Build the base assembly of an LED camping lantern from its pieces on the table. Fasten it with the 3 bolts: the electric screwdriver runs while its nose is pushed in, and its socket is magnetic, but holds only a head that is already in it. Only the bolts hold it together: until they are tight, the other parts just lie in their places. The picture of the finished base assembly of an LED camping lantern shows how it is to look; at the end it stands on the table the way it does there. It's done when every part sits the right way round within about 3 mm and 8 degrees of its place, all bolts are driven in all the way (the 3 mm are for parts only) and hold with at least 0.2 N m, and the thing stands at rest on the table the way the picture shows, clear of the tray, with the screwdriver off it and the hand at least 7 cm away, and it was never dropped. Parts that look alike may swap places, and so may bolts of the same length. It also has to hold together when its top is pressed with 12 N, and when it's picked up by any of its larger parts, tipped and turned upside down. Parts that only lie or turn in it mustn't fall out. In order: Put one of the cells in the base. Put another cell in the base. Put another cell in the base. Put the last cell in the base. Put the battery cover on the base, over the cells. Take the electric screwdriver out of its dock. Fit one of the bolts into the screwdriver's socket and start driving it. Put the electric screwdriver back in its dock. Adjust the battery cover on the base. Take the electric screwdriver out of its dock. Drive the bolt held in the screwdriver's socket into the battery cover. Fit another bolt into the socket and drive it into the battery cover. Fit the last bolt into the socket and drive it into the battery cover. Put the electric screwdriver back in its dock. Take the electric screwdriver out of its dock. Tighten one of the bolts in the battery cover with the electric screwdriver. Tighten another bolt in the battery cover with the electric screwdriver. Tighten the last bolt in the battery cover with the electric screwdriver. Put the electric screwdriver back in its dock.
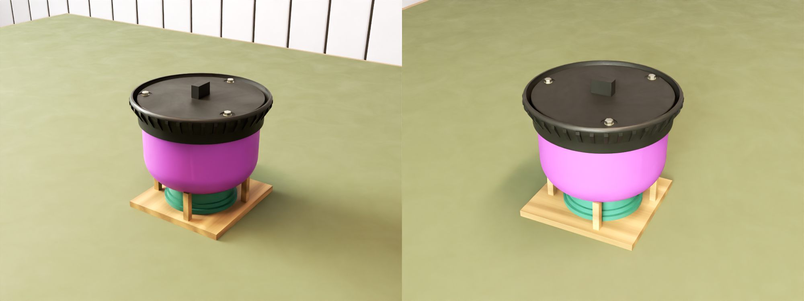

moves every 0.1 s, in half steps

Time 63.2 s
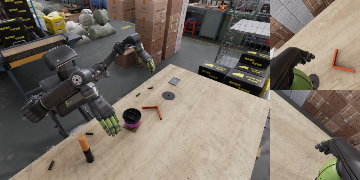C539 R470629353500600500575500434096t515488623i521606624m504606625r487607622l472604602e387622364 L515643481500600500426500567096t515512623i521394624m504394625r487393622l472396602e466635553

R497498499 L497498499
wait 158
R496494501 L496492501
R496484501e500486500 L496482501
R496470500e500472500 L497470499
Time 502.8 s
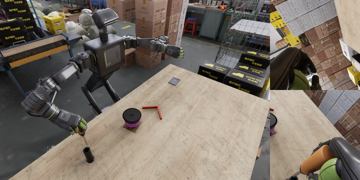C539 R431644356505599512598498480027t514527624i523570625m506566625r490543556l478542551e376627414 L584622503579530554444499583000t517463606i519443608m506456574r490460566l479461559e559624564

R492492495e500490500 L514492561485472516500e492400546
R499500503 L512500566485472518500i500499500e487426545
L510494567484470519500e485434544
Rt502520494 L508506567483470517500e486456542
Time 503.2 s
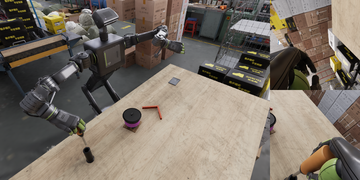C539 R431645355504599512598498479027t514527624i523570625m506566625r490543556l478542551e376626414 L585623517560546565427499568000t517463606i519443608m506456574r490460566l479461559e557606575

L509512565482470515500e488474541
L509520559482472515500e491488538
L510528554480472514500e495498532
L509534548479470512500e496504529
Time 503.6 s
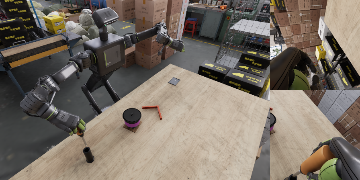C539 R431645355504599512598498479027t514527624i523570625m506566625r490543556l478542551e376626414 L587629529540561568414499551000t517463606i519442608m506456574r490460566l479461559e555603584

Rt503520494 L509544546481470511500
L507548542480472510500t500501500e497514527
L507550540478470508500e493502528
L508552538477470507500e493498526
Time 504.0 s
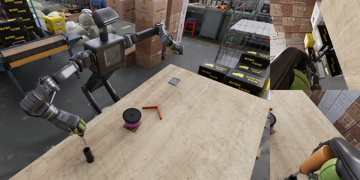C539 R431645355504599512598498479027t514527624i523571625m506566625r490543556l478542551e376626414 L588641538520574565405499531000t517464606i519442608m506456574r490460566l479461559e554605590

L509554535479470506500
L509554531479472506500
L510556526478472504500
L508556522477470502500
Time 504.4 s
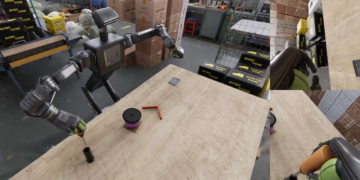C539 R431645355504599512598498479027t514527624i523571625m506566625r490543556l478542551e376626414 L589653543504584554400499509000t517464606i519442608m506456574r490460566l479461559e553609595

L507558523477470500500e497522520
L506560521476472498500t500501500i499499500
L506558521476472498500
L508558521476470498500
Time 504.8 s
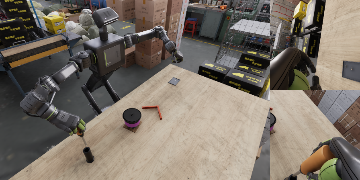C539 R431645355504599512598498479027t514527624i523571625m506566625r490543556l478542551e376626414 L590667546494592538401499487001t517465606i518442608m506456574r490460566l479461559e553615600

L507558519477470496500
L505562519478472493500
Rt503520494 L504562518478472493500
L504558518478470493500
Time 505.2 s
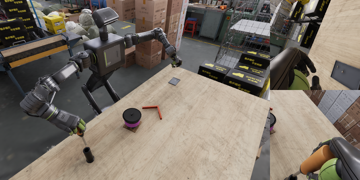C539 R431645355504599512598498479027t514527624i523571625m506566625r490543556l478542551e376626414 L591680549491597521406499466001t517465606i518442608m506456574r490460566l479461559e551620603

L503554520478470491500
L503554518479472489500i500499500
L501558515481472488500e496510508
L502562512481470488500
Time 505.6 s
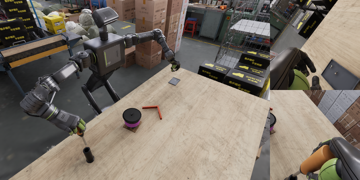C539 R431645356504599512598498479027t514527624i523571625m506566625r490543556l478542551e376625414 L592692551495600506414499448001t517465606i518441608m506456574r490460566l479461559e550624606

L502564510480470486500
L500566511482470485500t500501500
L500562511484472485500
L500558511484472485500
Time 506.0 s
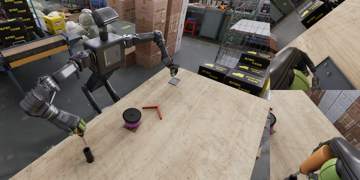C539 R431645355504599512598498479027t514527624i523571625m506566625r490543556l478542551e376625414 L593707553507599491430499429002t517466606i518441608m506456574r490460566l479461559e551628606

L498554511485474484500
Ri499488497m499494498 L498540507489480487500
L500518504
hold
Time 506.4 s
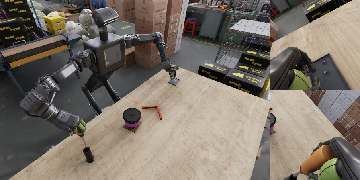C539 R431645355504599512598498479026t514527624i524571625m505566625r490543556l478542551e376625414 L593715553516598486438499421002t517466606i518441608m506456574r490460566l479461559e551631604

hold
L499498503
hold
hold
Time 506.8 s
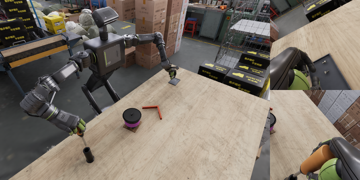C539 R431645355504599512598498479026t514527624i524571625m505566625r490543556l478542551e376625414 L593714553516598486438499421002t517466606i518441608m506456574r490460566l479461559e551631604

hold
hold
hold
hold
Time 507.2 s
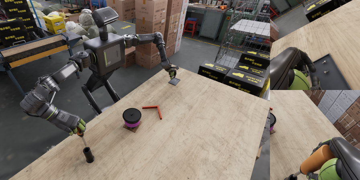C539 R431645355504599512598498479026t514527624i524571625m505566625r490543556l478542551e376625414 L593714553516598486438499421002t517466606i518441608m506456574r490460566l479461559e551631604

hold
R498502501
R496512495498500501500
R495520493499500503500
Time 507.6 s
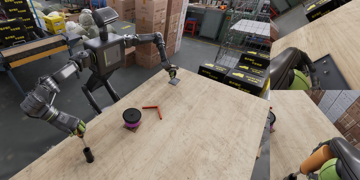C539 R430647354504599512598499479026t514527624i524571625m505566625r490543556l478542551e376625414 L593714553516598486438499421002t517466606i518441608m506456574r490460566l479461559e551631604

R498522494
R499522498
R499520503i498487497
R498520505m501494498
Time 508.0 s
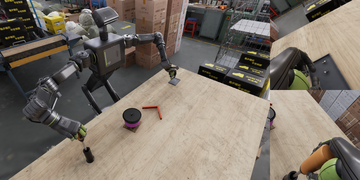C539 R430653354503599512598499479026t514527624i524571625m505566625r490543556l478542551e375627415 L593714553516598486438499421002t517466606i518441608m506456574r490460566l479461559e551631604

R500520504
R498522505
R497520503
R499524503t503520494
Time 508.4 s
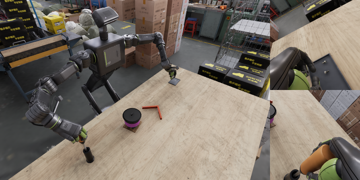C539 R430659354503599512598499479026t514527624i524571625m506566625r490543556l478542551e373628416 L593714553516598486438499421002t517466606i518441608m506456574r490460566l479461559e551631604

R503534501
R503542503
R501546504
R499544503
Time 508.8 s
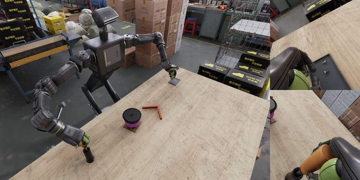C539 R431668354503599512598500479027t514527624i524571625m506566625r490543556l478542551e372631416 L593714553516598486438499421002t517466606i518441608m506456574r490460566l479461559e551631604

R496538501
R496524501
hold
R499496503
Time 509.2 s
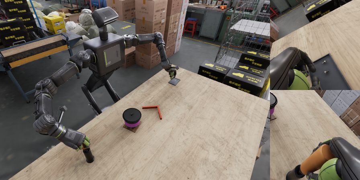C539 R430674354503599512598499479027t514527624i524571625m506566625r490543556l478542551e371632417 L593714553516598486438499421002t517466606i518441608m506456574r490460566l479461559e551631604

hold
hold
hold
hold
